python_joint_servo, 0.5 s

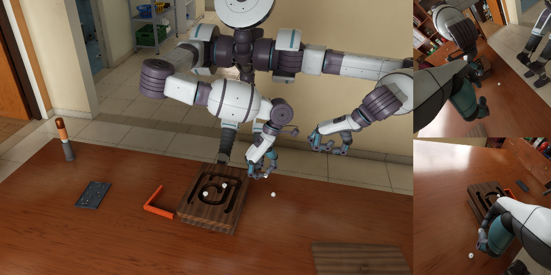R joints 128 6 -103 110 -99 96 -18, 566 177 149, -5 25 -97, 54 -81 -24, 3, tips 24 40 133, 27 71 135, 9 55 81. L joints 121 84 -83 113 -55 79 118, 544 379 275, 0 0 -100, 1 100 0, 15, tips 24 -33 133, 26 -83 135, 9 -54 92. Torso joints 395. Base. Camera 1540 244 971, -79 -24 -56, -27 96 -2
right.servo_j([2.238, 0.098, -1.795, 1.915, -1.727, 1.681, -0.308])
right.gripper.move(0.003)
right.move_thumb(0.024, 0.040, 0.133)
right.move_index(0.027, 0.071, 0.135)
right.move_middle(0.009, 0.055, 0.081)
left.servo_j([2.110, 1.458, -1.445, 1.980, -0.954, 1.373, 2.062])
left.gripper.move(0.015)
left.move_thumb(0.024, -0.033, 0.133)
left.move_index(0.026, -0.083, 0.135)
left.move_middle(0.009, -0.054, 0.092)
torso.move(0.395)
base.move(0.000, 0.000, 0.000)

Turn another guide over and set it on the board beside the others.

right.servo_j([2.250, 0.042, -1.843, 1.879, -1.699, 1.791, -0.292])
right.gripper.move(0.001)
right.move_thumb(0.025, 0.043, 0.132)
right.move_index(0.028, 0.066, 0.133)
left.servo_j([2.105, 1.457, -1.449, 1.980, -0.956, 1.369, 2.060])
left.gripper.move(0.016)
torso.move(0.397)
